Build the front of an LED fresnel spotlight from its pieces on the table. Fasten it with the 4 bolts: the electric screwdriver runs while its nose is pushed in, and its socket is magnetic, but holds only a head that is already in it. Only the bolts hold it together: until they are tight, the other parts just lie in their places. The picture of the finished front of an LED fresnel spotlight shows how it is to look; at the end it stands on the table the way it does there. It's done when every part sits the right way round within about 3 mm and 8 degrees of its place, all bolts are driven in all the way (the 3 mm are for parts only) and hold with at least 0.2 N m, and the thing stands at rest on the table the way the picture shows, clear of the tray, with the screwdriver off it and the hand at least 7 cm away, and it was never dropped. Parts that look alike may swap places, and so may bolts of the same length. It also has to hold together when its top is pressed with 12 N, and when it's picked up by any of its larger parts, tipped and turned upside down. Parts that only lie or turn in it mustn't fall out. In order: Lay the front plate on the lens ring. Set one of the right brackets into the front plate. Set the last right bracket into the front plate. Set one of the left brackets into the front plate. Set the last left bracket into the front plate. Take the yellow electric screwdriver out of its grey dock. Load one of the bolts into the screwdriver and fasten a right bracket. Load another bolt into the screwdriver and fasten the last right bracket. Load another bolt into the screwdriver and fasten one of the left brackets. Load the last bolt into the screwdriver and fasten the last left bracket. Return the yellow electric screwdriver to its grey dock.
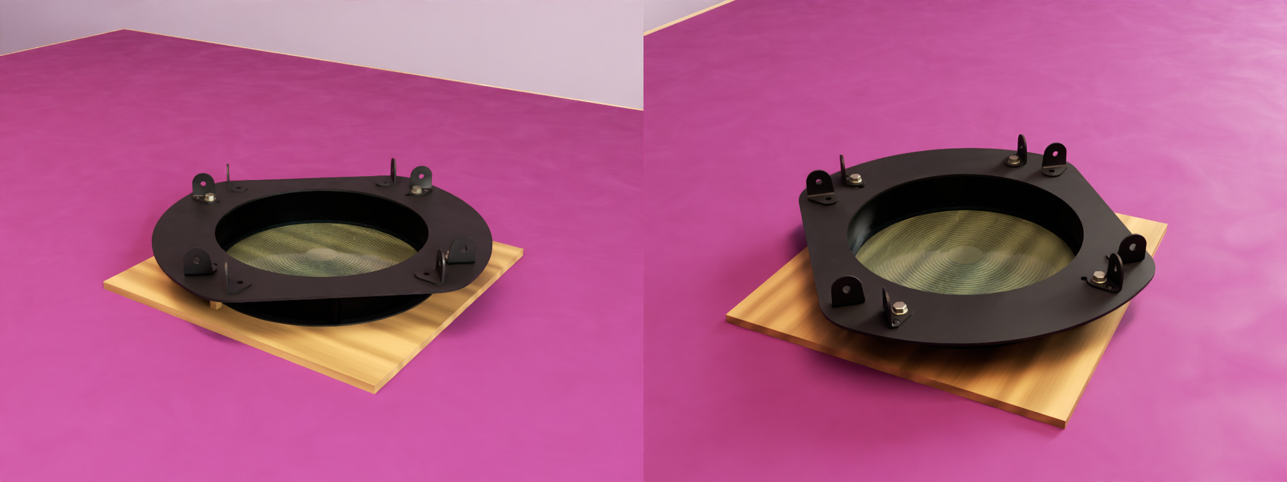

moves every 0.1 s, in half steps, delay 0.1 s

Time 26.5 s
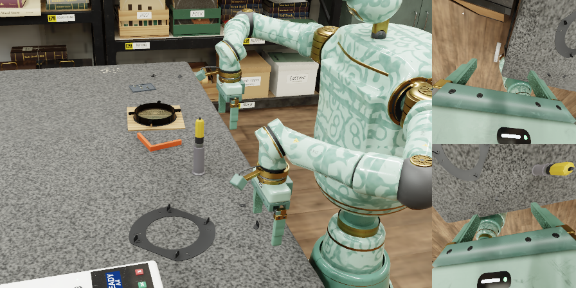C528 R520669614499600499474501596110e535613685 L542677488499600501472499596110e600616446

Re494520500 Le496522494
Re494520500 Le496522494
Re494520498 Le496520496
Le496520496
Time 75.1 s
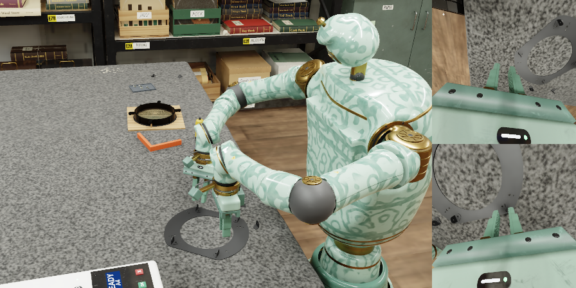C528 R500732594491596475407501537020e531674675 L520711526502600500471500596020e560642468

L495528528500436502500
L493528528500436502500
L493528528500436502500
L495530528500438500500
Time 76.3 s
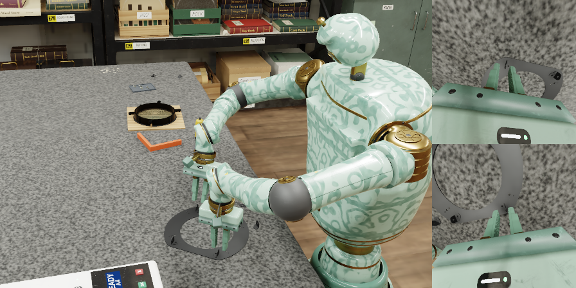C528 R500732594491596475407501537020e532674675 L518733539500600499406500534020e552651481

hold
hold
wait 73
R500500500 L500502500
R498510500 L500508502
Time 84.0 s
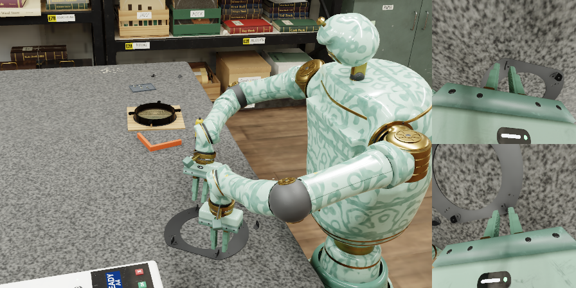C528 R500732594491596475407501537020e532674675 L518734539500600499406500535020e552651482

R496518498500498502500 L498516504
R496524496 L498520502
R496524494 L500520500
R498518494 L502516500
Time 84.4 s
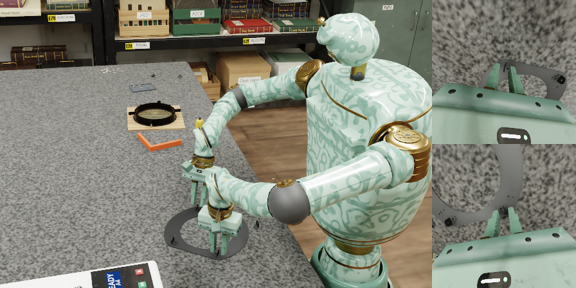C528 R499736594491596475407501537020e532676675 L517738539500600499406500535020e552654483

R500510496 L502512500502500500500
R500504498
L500500500
hold
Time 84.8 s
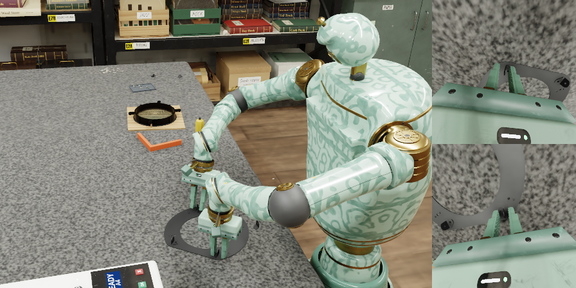C528 R499738593491596475407501537020e532677673 L518740539500600500406500535020e552656483

R500500500500500500480 L500498500500500500480
hold
hold
hold
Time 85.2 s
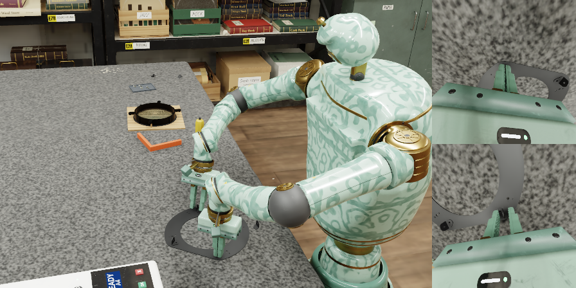C528 R499738593491596475407501537020e532678673 L518740539500600500406500534001e552656483

hold
hold
hold
hold
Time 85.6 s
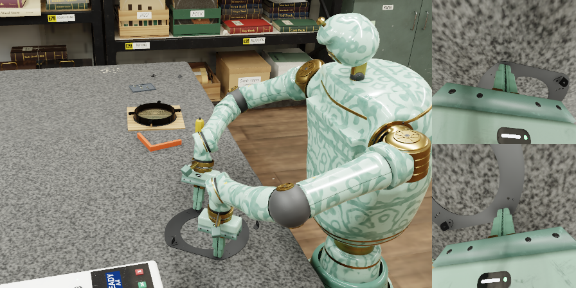C528 R499738593491596475407501537001e532678673 L518740539500600501406500534001e552656483

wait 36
R500494502 L502496500
R500482502 L502484500
R500468502 L500470500
R500458502 L500458500
R500456502 L502456500
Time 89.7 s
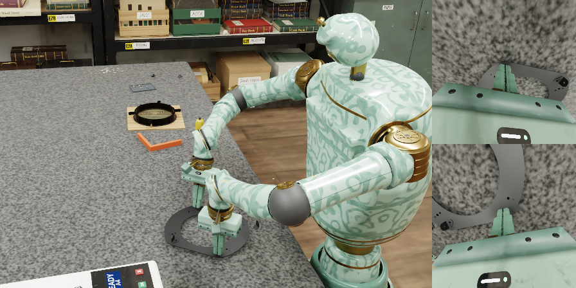C528 R499735593491596475407501537001e531676674 L517737539500600501406500534001e552654482

R500460500 L502462498
R502468500 L502470500
R502482500 L502484500
L502494500
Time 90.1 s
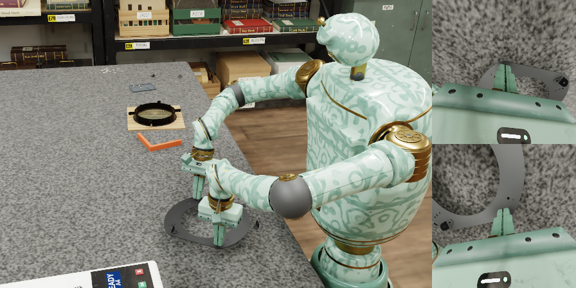C528 R499728593491597475407501537001e530673674 L517729539500600501406500534001e552648481

hold
R500496500
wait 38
R502490500 L502492500
R502478500500502500500 L502478498498502500500
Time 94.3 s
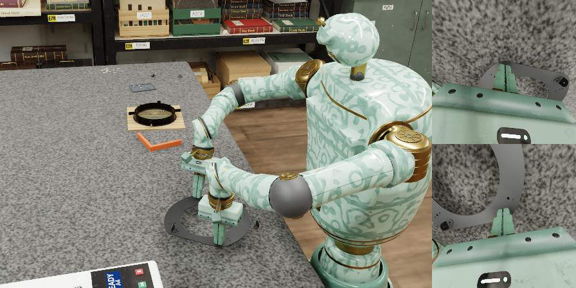C528 R499727593491597475407501537001e530672674 L517729539500600501406500534001e552648481

R506462498500506500500 L498460494498506500500
R512448495500510500500 L495448490498510498500
R518438493500514500500 L491440484500514498500
R522436491500516500500 L491436482500516500500
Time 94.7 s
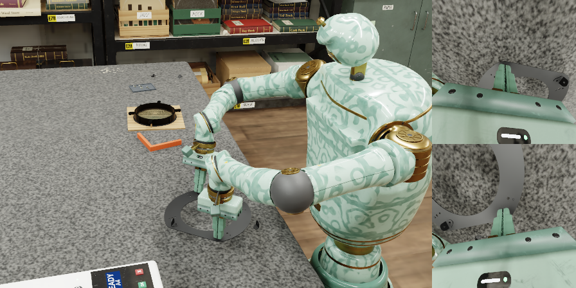C528 R501719593490597476409501541001e528668675 L517720538500600500408500539001e553642479

R523434489500518502500 L489432481500518500500
R523434489500518502500 L491434482500518500500
R523434489500518500500 L489434483500518500500
R523436487500518500500 L487436483500518500500
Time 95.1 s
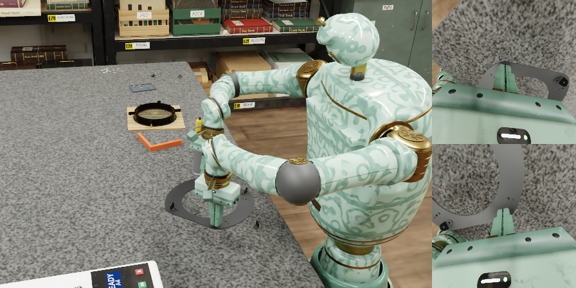C528 R505707591487597477414501551001e525662674 L514708534500600500413500549001e554636477

R523434485500518500500 L485436483498518500500
R523434485500518500500 L487436483498518498500
R523436485500518500500 L487436485500518498500
R523436485500518500500 L487438487500518500500
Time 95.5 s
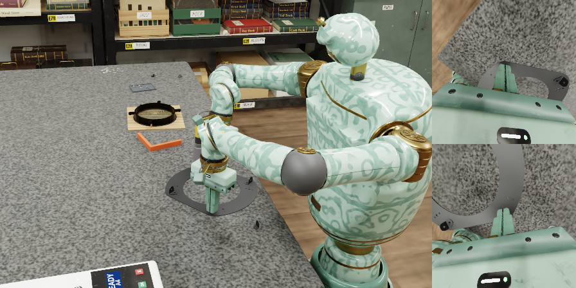C528 R509693588485597479422501562001e520653670 L511695531500600500420500560001e556629475

R523434483500518502500 L489436487500518500500
R523434485500518500500 L491436484500518500500
R519442487498516500500 L491442486500516500500
R513456489498512500500 L493456490498512500500
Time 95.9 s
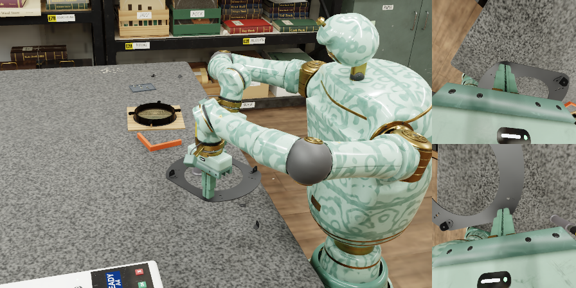C528 R515679584482597482432501573001e516639664 L508680527500600501430499572001e558622475

R508470494500508502500 L496472494498508500500
R504484498
hold
hold
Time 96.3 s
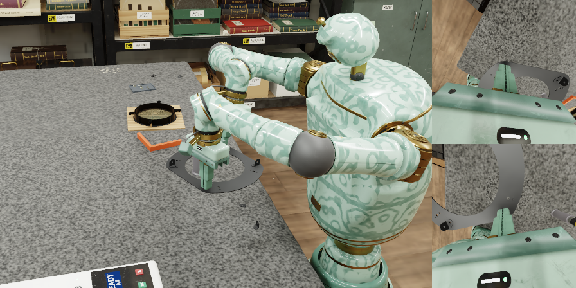C528 R516674583481597482435501576001e516635662 L507675526500600500433500575001e558620476

hold
L502498500
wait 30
B500498499
B502489496
B506475490
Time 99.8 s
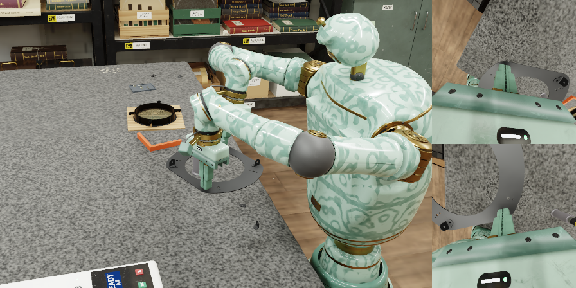C528 R516674583481597482435501576001e516635662 L507676526500600501433499574001e558620476

B509463485
B510457483
B508462485
B505474490
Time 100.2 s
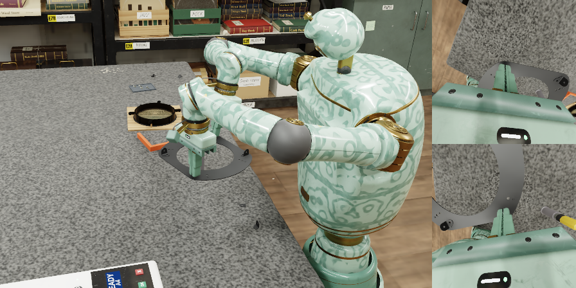C528 R509674600480597483438501578001e512635679 L498676544500600500436500577001e547620491

hold
hold
B501499499
B501497498
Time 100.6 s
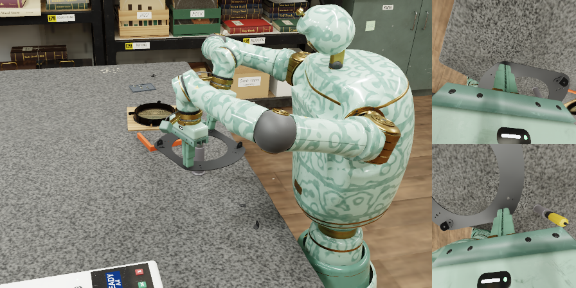C528 R507674608480597483439501579001e511635687 L495675552500600500437500578001e543620498

B501496498
B501495498
B501494498
B502493498
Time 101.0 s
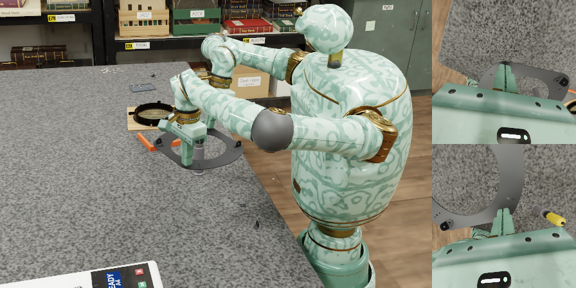C528 R506674610480597484440501580001e511635689 L494676554500600500438500578001e541620500

B502492497
B502492496
B502491496
B502490496
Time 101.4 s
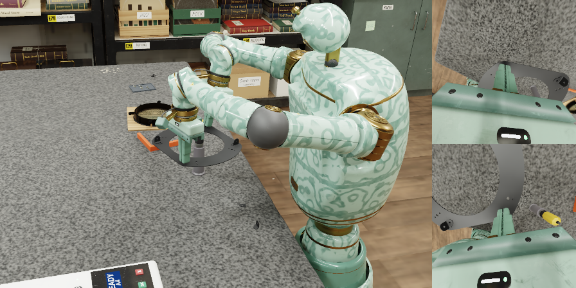C528 R505674614480597484440501580001e510635693 L492676558500600500439500579001e539620504

B502490496
B503490496
B503489496
B502489496
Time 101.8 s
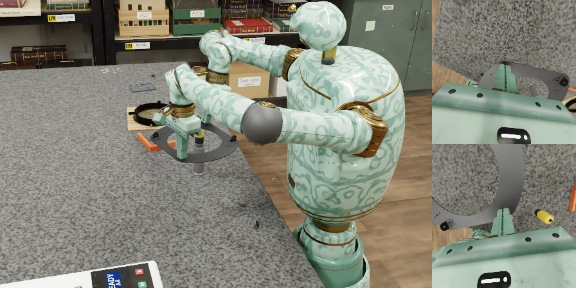C528 R503674619479597484441501581001e509635698 L489676563500600500439500580001e536620509

L502498500 B502489496
B503490496
B503490496
B502490496
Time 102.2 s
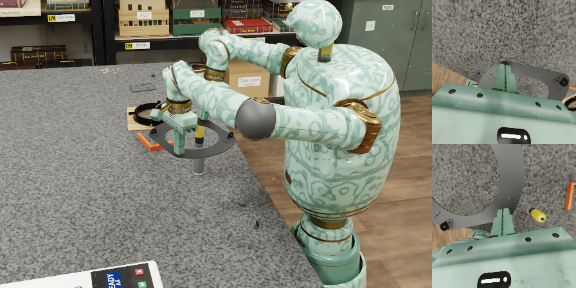C528 R501674625479597484442501582001e508635703 L487675569500600500440500580001e533620514

B502490496
B502492496
B502492497
B501493497
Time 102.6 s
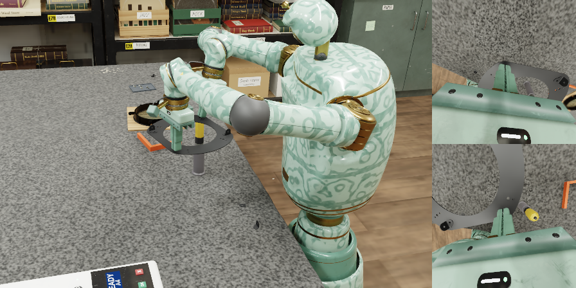C528 R500674630479597484443501582001e508635708 L485675574500600500441500581001e530620518

B501494497
B501495498
B501495499
B501496499
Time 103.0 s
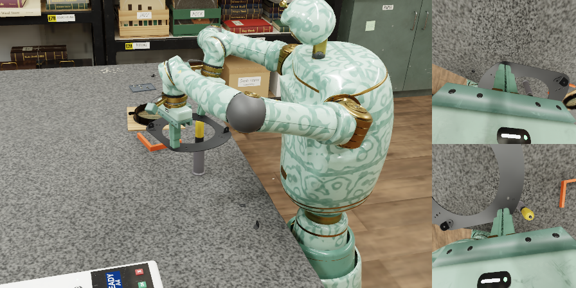C528 R499674633479597485444501583001e508635712 L484676578500600500442500581001e528620522

hold
hold
hold
hold
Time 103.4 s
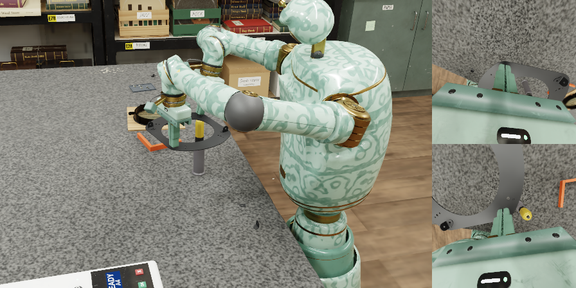C528 R498674634479597485444501583001e507635713 L483676579500600500442500582001e528620523

hold
hold
hold
hold
hold
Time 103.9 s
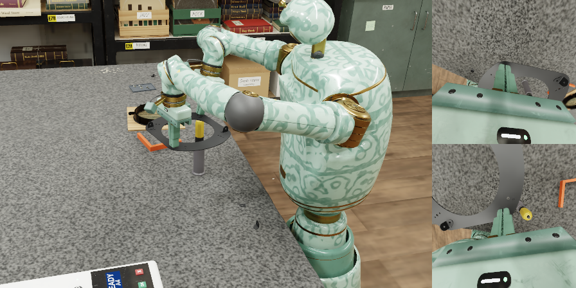C528 R498674634479597485444501583001e507635713 L483676579500600501442500582001e528620523

hold
hold
hold
R502498500500500500500 L502498500500500500500
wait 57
B500497500
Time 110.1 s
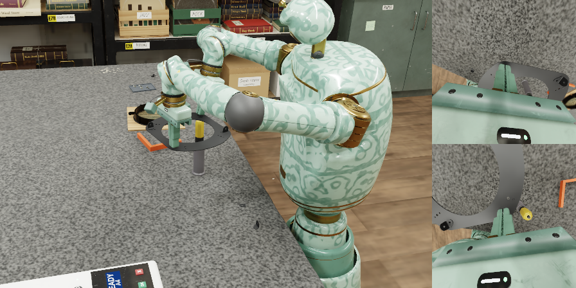C528 R499674634479597485444501583001e507635712 L483676579500600501442499582001e528620522

B499491500
B499483500
B498476500
B498470500
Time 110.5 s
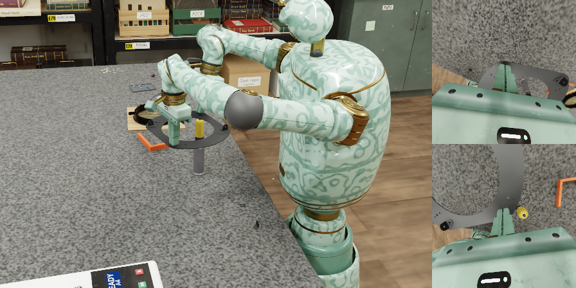C528 R498674639479597485444501583001e507635716 L483676583500600501442499582001e528620526

B497463500
B497457500
B497452500
B497448500
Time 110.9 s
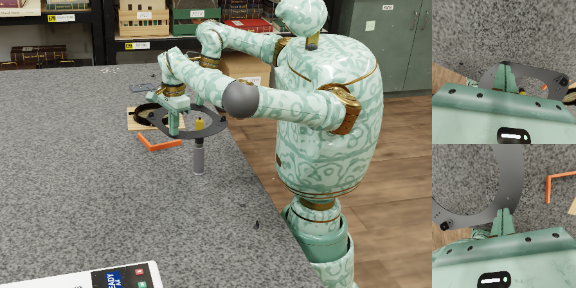C528 R496674658479597485444501583001e505635736 L481676603500600501442499582001e526620546

B496445500
B496442500
B496440500
B495439500
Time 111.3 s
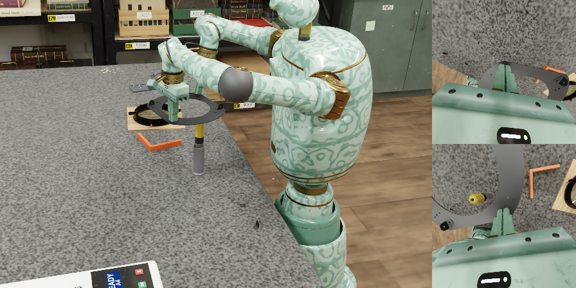C528 R494674678479597485444501583001e504635754 L479676623500600501442499582001e524620564

B495439500
B496440500
B496444500
B496446500
